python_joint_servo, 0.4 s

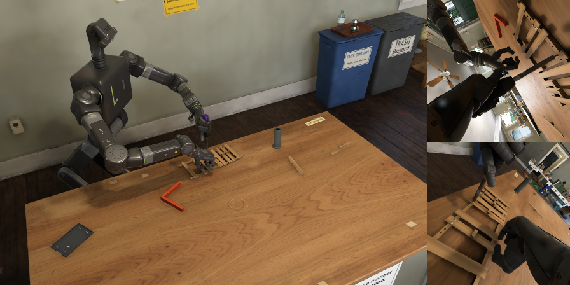R joints 64 40 -74 85 72 -48 -6, 552 -139 801, 0 0 -100, 67 74 0, 3, tips 17 34 106, 18 60 108, 7 44 74, -10 40 66, -21 39 60. L joints 51 31 -62 103 -149 27 123, 572 -4 933, 95 -16 -28, 18 98 6, 0, tips 64 -96 79, 21 -30 75, 5 -27 63, -11 -25 60, -29 -45 74. Torso joints 278. Base. Camera 1007 -1483 2001, -23 77 -59, 97 26 -5
right.servo_j([1.111, 0.691, -1.285, 1.480, 1.254, -0.840, -0.111])
right.gripper.move(0.003)
right.move_thumb(0.017, 0.034, 0.106)
right.move_index(0.018, 0.060, 0.108)
right.move_middle(0.007, 0.044, 0.074)
right.move_ring(-0.010, 0.040, 0.066)
right.move_little(-0.021, 0.039, 0.060)
left.servo_j([0.882, 0.549, -1.079, 1.804, -2.608, 0.480, 2.145])
left.gripper.move(0.000)
left.move_thumb(0.064, -0.096, 0.079)
left.move_index(0.021, -0.030, 0.075)
left.move_middle(0.005, -0.027, 0.063)
left.move_ring(-0.011, -0.025, 0.060)
left.move_little(-0.029, -0.045, 0.074)
torso.move(0.278)
base.move(0.000, 0.000, 0.000)

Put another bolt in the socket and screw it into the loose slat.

right.servo_j([1.111, 0.691, -1.285, 1.481, 1.253, -0.839, -0.110])
right.gripper.move(0.004)
right.move_thumb(0.018, 0.033, 0.106)
right.move_little(-0.021, 0.039, 0.059)
left.servo_j([0.884, 0.551, -1.081, 1.796, -2.602, 0.471, 2.138])
left.move_thumb(0.064, -0.096, 0.080)
left.move_index(0.021, -0.030, 0.072)
left.move_middle(0.005, -0.029, 0.062)
left.move_ring(-0.011, -0.027, 0.058)
